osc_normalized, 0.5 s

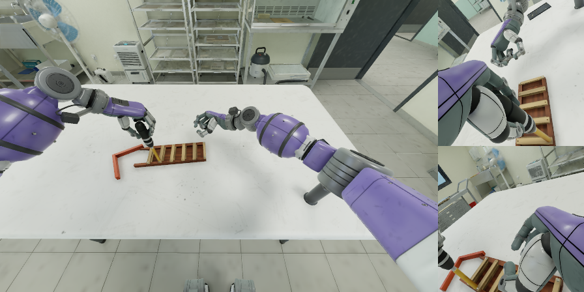R 579 93 906, -32 81 -49, 93 37 0, 11, tips 17 29 106, 18 65 108, 7 44 74, -10 40 66. L 520 254 952, 2 -4 -100, -48 87 -5, 22, tips 15 -24 125, 24 -62 125, 6 -61 126, -10 -43 56. Base. Head 0 50. Camera 164 0 1307, 64 0 -77, 0 -100 0

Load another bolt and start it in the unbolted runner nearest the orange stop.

[0.000, 0.000, 0.000, 0.000, 0.000, 0.000, 0.78, 0.000, 0.000, 0.000, 0.000, 0.000, 0.000, 0.000, 0.000, 0.000, 0.000, 0.000, 0.000, 0.002, -0.006, -0.029, 0.000, 0.000, 0.000, 0.86, 0.000, 0.000, 0.000, 0.000, 0.000, 0.000, 0.000, 0.000, 0.000, 0.000, 0.000, 0.000, 0.000, 0.000, 0.000, 0.000, 0.000]
